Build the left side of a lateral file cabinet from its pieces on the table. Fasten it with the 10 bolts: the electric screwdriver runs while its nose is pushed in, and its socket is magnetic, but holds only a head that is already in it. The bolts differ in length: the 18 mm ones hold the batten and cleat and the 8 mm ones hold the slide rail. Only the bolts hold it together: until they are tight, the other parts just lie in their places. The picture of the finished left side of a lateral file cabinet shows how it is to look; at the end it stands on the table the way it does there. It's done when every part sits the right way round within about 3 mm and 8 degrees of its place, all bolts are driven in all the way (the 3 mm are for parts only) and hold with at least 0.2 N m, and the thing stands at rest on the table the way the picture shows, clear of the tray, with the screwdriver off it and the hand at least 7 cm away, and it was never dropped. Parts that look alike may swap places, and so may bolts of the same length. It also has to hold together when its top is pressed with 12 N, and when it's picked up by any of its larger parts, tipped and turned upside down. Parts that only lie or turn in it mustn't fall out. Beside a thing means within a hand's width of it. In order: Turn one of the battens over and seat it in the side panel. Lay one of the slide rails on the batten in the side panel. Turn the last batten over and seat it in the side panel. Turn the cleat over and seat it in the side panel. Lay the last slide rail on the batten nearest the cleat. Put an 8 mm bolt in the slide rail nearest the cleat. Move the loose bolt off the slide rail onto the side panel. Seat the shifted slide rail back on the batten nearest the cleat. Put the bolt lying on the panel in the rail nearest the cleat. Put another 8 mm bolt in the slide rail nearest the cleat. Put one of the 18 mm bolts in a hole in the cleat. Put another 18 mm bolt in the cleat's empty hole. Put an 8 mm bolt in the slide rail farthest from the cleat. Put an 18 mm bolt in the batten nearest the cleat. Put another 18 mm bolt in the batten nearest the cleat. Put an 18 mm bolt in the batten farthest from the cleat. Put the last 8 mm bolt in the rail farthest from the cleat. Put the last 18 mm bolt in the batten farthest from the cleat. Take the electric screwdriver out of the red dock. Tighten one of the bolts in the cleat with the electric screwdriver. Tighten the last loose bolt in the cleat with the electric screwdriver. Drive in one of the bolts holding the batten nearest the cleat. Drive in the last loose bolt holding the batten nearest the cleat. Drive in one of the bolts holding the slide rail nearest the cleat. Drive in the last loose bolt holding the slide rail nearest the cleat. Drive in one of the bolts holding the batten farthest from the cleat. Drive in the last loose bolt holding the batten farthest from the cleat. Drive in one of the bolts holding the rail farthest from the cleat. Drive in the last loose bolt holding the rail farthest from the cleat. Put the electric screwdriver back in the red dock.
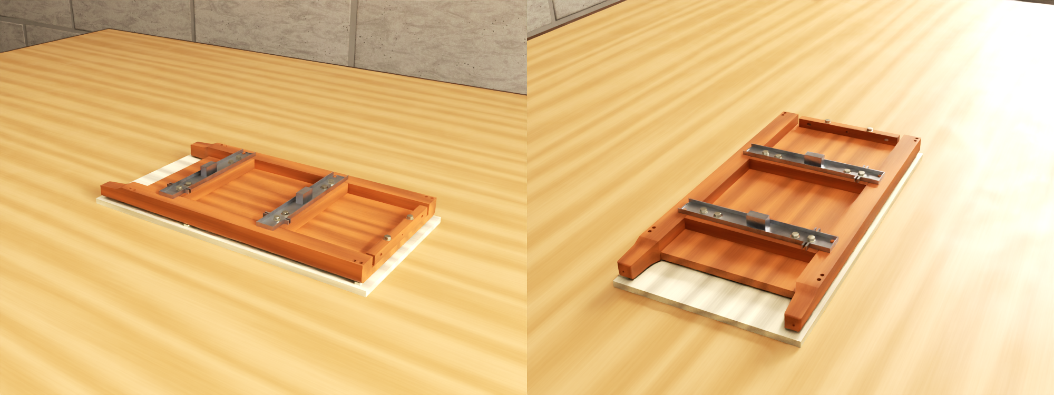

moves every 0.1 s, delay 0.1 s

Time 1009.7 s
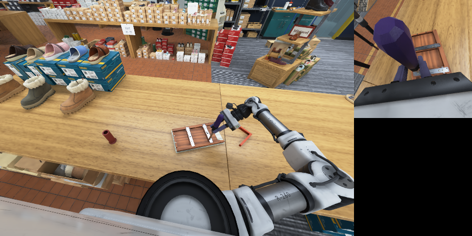C550 R544635342425564481475499597027e586581264 E509550

R502499500
hold
hold
hold
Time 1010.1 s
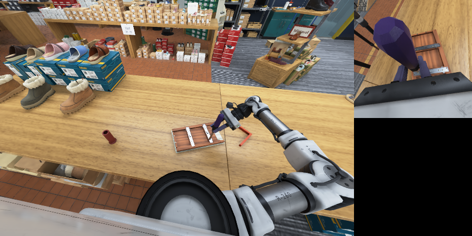C550 R545634342426564481476500597027e586581264 E509550

hold
hold
hold
hold
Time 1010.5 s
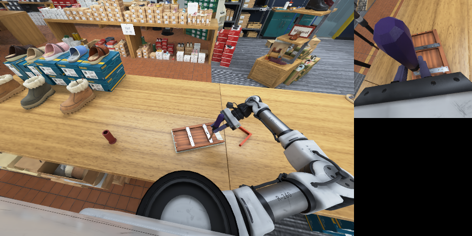C550 R545634342426564481476500597027e586581264 E509550

hold
hold
hold
hold
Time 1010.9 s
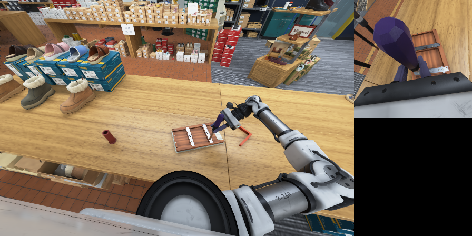C550 R545634342426564481476500597027e586581264 E509550

hold
hold
hold
hold
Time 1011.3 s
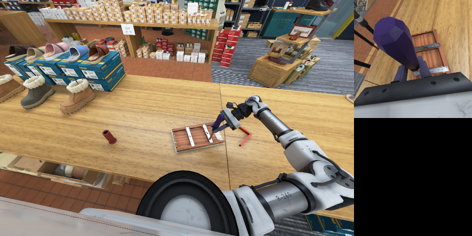C550 R545634342426564481476500597027e586581264 E509550

hold
hold
hold
hold
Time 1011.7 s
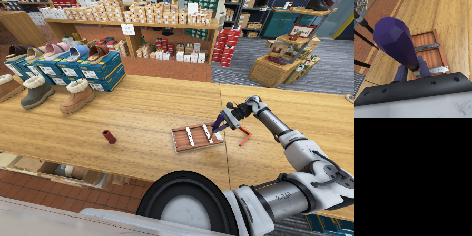C550 R545634342426564481476500597027e586581264 E509550

hold
hold
hold
hold
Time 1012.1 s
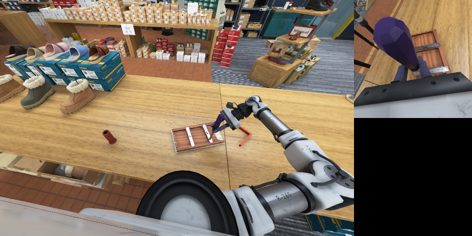C550 R545634342426564481476500597027e586581264 E509550

hold
hold
hold
hold
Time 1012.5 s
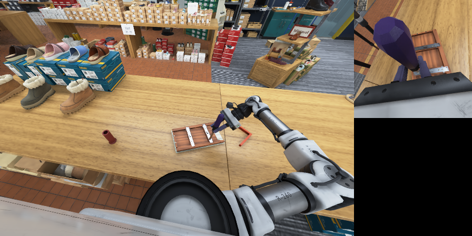C550 R545634342426564481476500597027e586581264 E509550

hold
hold
hold
hold
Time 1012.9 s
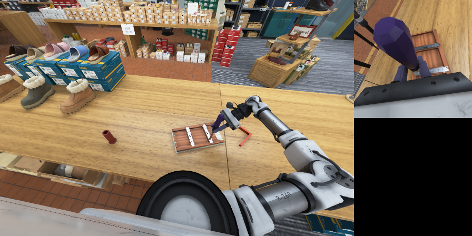C550 R545634342426564481476500597027e586581264 E509550

hold
hold
hold
hold
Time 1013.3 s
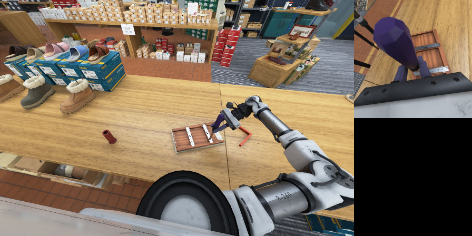C550 R545634342426564481476500597027e586581264 E509550

hold
hold
hold
hold
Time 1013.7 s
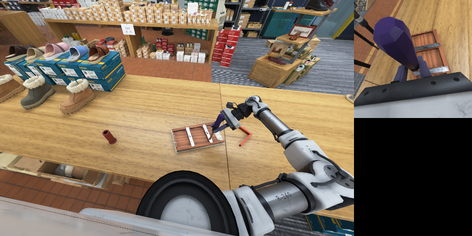C550 R545634342426564481476500597027e586581264 E509550

hold
hold
hold
hold
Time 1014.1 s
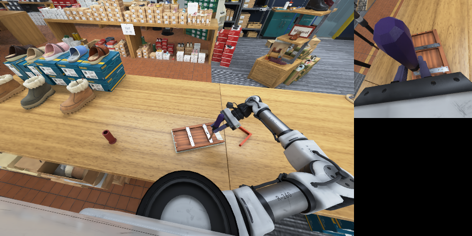C550 R545634342426564481476500597027e586581264 E509550

hold
hold
hold
hold
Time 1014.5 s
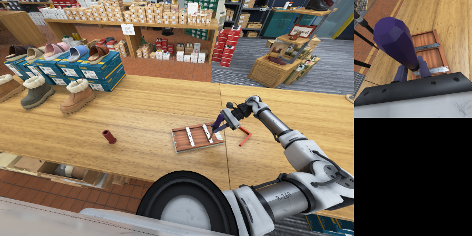C550 R545634342426564481476500597027e586581264 E509550

hold
hold
hold
hold
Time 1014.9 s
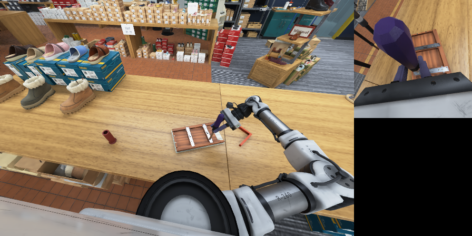C550 R545634342426564481476500597027e586581264 E509550

hold
hold
hold
hold
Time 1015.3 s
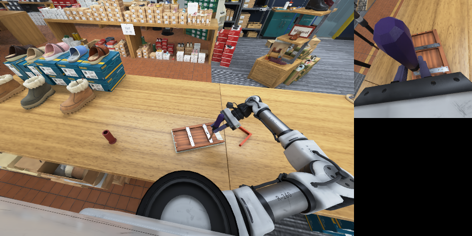C550 R545634342426564481476500597027e586581264 E509550

hold
hold
hold
hold
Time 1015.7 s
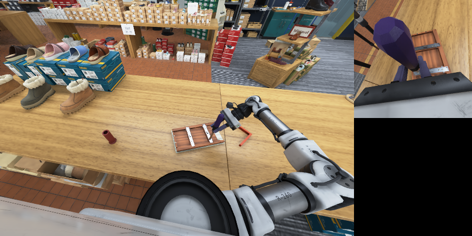C550 R545634342426564481476500597027e586581264 E509550

hold
hold
hold
hold
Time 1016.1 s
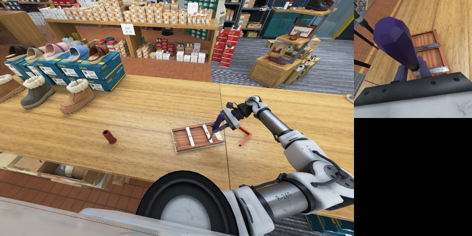C550 R545634342426564481476500597027e586581264 E509550

hold
hold
hold
hold
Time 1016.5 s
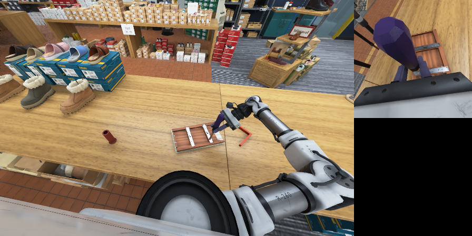C550 R545634342426564481476500597027e586581264 E509550

hold
hold
hold
hold
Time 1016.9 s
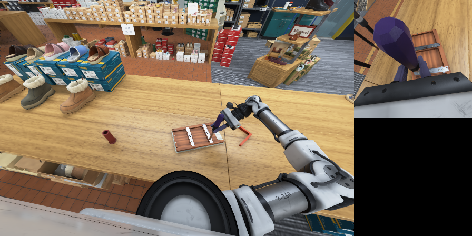C550 R545634342426564481476500597027e586581264 E509550

hold
hold
hold
hold
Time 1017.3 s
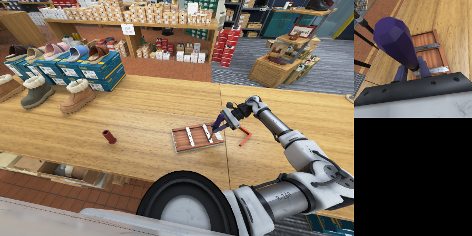C550 R545634342426564481476500597027e586581264 E509550

hold
hold
hold
hold
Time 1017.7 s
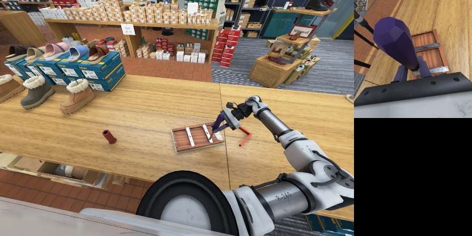C550 R545634342426564481476500597027e586581264 E509550

hold
hold
R500500500
R500499500
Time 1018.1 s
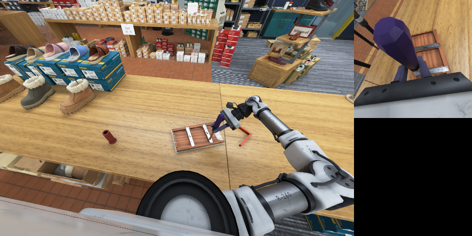C550 R545634342426564481476500597027e586581264 E509550

R500498500500500499500
R500497500501500498500
R501496500501500498500
R501498500501500498500
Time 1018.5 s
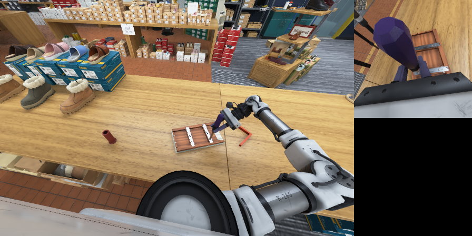C550 R545634342427566482475500597027e586580263 E509550

R501499500500500498500
R501500500
hold
hold
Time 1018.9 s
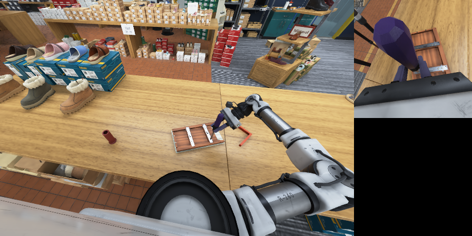C550 R545634342429568482476500597027e586578263 E509550

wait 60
R500500500
R500501500
R500502500
R500502500
